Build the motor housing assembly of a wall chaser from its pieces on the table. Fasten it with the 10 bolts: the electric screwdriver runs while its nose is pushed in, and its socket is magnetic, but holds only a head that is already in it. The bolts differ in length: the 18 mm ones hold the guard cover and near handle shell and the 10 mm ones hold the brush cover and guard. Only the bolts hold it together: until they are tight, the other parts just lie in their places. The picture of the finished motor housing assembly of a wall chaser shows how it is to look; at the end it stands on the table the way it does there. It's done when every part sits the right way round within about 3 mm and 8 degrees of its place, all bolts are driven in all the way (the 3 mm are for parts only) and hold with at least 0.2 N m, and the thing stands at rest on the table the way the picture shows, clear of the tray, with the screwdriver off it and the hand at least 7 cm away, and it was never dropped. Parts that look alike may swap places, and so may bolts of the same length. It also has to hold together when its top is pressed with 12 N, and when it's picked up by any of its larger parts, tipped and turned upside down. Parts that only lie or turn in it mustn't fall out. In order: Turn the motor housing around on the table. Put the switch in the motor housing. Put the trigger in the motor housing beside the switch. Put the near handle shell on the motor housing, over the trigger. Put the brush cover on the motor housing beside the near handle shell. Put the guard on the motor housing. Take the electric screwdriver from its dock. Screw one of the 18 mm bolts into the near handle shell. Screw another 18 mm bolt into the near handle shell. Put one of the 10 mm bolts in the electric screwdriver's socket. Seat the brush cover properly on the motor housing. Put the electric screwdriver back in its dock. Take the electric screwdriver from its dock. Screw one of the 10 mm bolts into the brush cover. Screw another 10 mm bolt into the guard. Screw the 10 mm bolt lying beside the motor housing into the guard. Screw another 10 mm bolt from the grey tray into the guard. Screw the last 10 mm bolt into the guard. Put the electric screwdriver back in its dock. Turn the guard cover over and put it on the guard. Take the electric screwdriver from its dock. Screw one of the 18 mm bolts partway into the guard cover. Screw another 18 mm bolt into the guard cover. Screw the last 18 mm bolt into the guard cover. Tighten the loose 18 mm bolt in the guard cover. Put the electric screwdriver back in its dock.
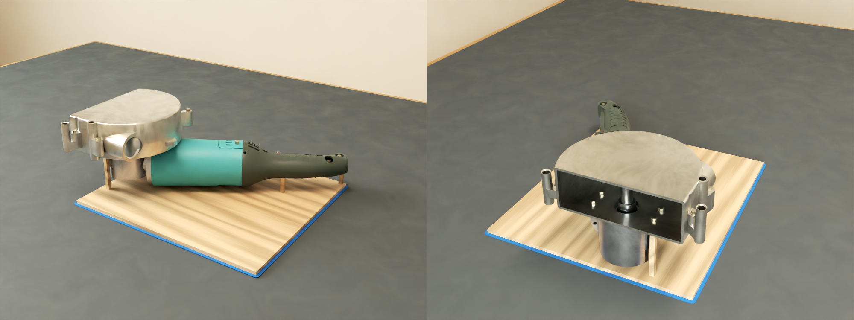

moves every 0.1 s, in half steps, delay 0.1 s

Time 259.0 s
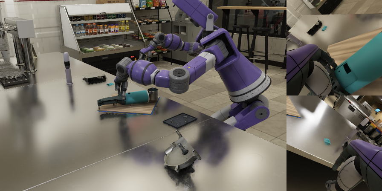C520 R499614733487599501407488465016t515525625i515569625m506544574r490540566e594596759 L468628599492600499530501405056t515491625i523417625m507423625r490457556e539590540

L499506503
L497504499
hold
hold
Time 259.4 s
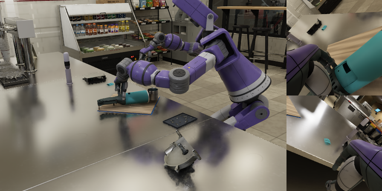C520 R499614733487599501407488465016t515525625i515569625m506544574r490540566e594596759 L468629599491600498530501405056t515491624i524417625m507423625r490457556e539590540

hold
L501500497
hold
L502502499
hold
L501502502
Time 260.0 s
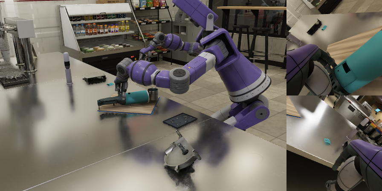C520 R499614733487599501407488465016t515525625i515569625m506544574r490540566e594596759 L468629599491600498530501405056t515491624i524417625m507423625r490457556e539590540

hold
L498502501
L497500499
hold
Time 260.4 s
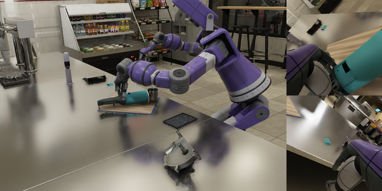C520 R499614733487599501407488465016t515525625i515569625m506544574r490540566e594596759 L468630599491600498530501405056t515491624i524417625m507423625r490457556e539591540

hold
hold
L500502500
L500504500
L499504498t500478498
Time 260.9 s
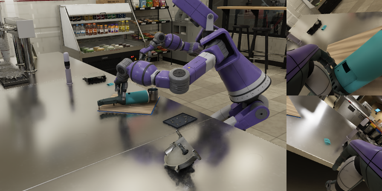C520 R499614733487599501407488465016t515525625i515569625m506544574r490540566e594596759 L468630599491600498530501405056t515491624i524417625m507423625r490457556e539591540

L501504497
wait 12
Lt500479497
hold
hold
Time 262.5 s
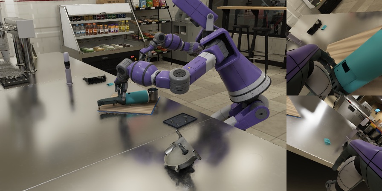C520 R499614733487599501407488465016t515525625i515569625m506544574r490540566e594596759 L468630599491600498530501405056t515491624i524417625m507423625r490457556e539591540

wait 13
Lt501482498i499511499m500508498
Lt500492500i500504500m500504500
Lt500501500i500499500m500499500
Lt500501500i500499500
Lt500502500i500499500m500499500
L500504500t500502500i500498500m500498500
Lt500504500i500496500m500495500
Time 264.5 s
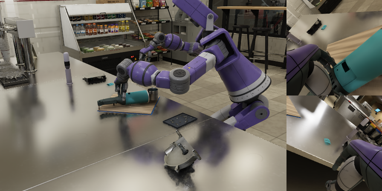C520 R499614733487599501407488465016t515525625i515569625m506544574r490540566e594596759 L468630599491600498530501405061t515493624i524414625m507420625r490457556e539591540

Lt500508500i500490500m500485500r500502505
Lr500501505
Li500496500m500492500r500501506
Lt500501500r500501505
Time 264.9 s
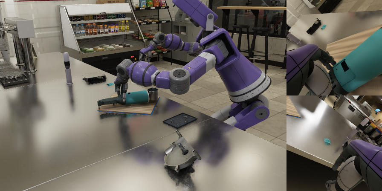C520 R499614733487599501407488465016t515525625i515569625m506544574r490540566e594596759 L468630599491600498530501405080t515500624i524405626m507406625r490459560e539591540

Li500501500r500501505
hold
hold
hold
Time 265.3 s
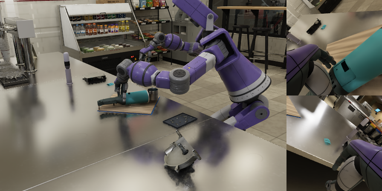C520 R499614733487599501407488465016t515525625i515569625m506544574r490540566e594596759 L468630599491600498530501405080t515501624i524406626m507405625r490460566e539591540

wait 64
L500498500
L503482501
L503464503
L503444503
L505432502
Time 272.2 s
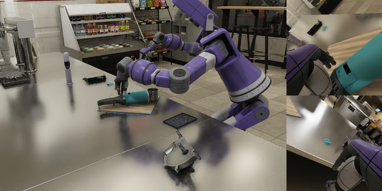C520 R499614733487599501407488465016t515525625i515569625m506544574r490540566e594596759 L468627599491600498530501405080t515501624i524406626m507405625r490460566e539590539

L504438501e494472496
L502452499
L502474499
L500492500
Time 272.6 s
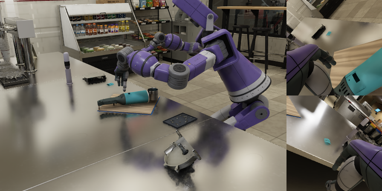C520 R499614733487599501407488465016t515525625i515569625m506544574r490540566e594596759 L469613599491600498530501405080t515501624i524406626m507405625r490460566e537584539

hold
hold
hold
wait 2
B500500505
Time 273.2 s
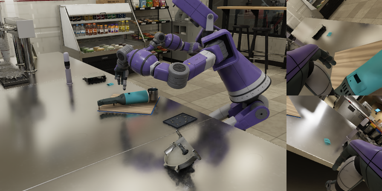C520 R499614733487599501407488465016t515525625i515569625m506544574r490540566e594596759 L469613599491600498530501405080t515501624i524406626m507405625r490460566e537584539

B500500516
B500500531
B500500546
B500500557
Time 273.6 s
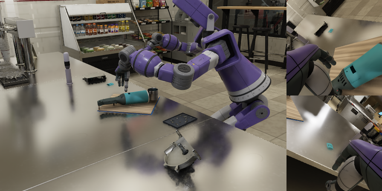C520 R491614722487599499411488457016t515525625i515569625m506544574r490540566e584596756 L473613586491600497538501408080t515501624i524406626m507405625r490460566e546584532

B500500564
B500500571
B500500572
B500500569
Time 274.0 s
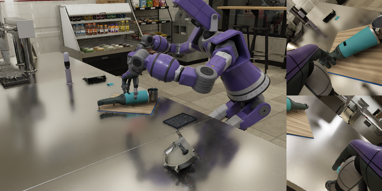C520 R478614697487599497420488442016t515525625i515569625m506544574r490540566e566596749 L484613560492600496554501416080t515501624i524406626m507405625r490460566e563584522

B500500566
B500500558
B500500546
B500500533
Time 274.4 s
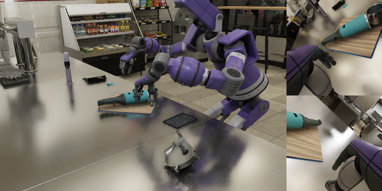C520 R468614667488599495433488427016t515525625i515569625m506544574r490540566e541596733 L502613534493600495570501429080t515501624i524406626m507405625r490460566e591584511

B500500520
B501498507
B502493500
B505485500
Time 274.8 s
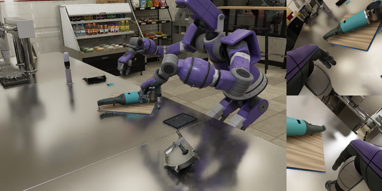C520 R467614662488599494436488424016t515525625i515569625m506544574r490540566e537596731 L505613530493600495573501431080t515501624i524406626m507405625r490460566e594584511

B507480501
B507481501
B504488500
hold
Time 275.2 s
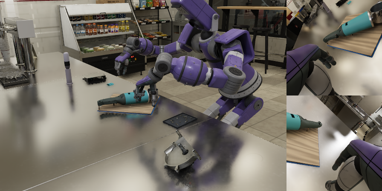C520 R461614668488599494436488424016t515525625i515569625m506544574r490540566e532596737 L500613537493600494573501431080t515501624i524406626m507405625r490460566e589584517

hold
hold
hold
hold
